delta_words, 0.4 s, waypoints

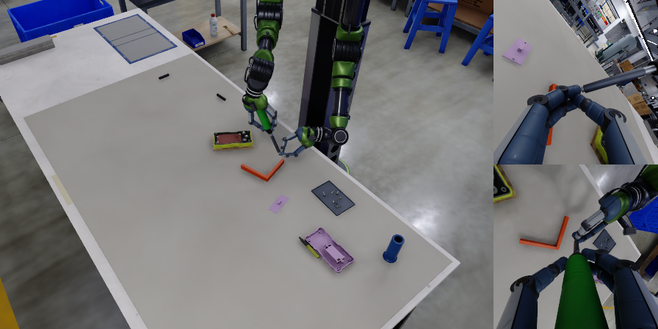R 75 1008 1152, 40 90 -16, 90 -42 -11, 19, tips 0 -18 145, 12 16 146, -12 20 146. L 139 1129 1135, -83 31 -46, -54 -66 52, 0, tips 0 0 143, 12 -1 145, -12 -1 145. Base. Camera 1995, 0 73 69, 100 0 0

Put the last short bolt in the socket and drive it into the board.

R left 1 near 3 tipnear 11 ccw 27 tipleft 5 close 15t500529485i500482492m500473488 L near 1 tipaway 0t500478485i500517490m500518490 B500500500
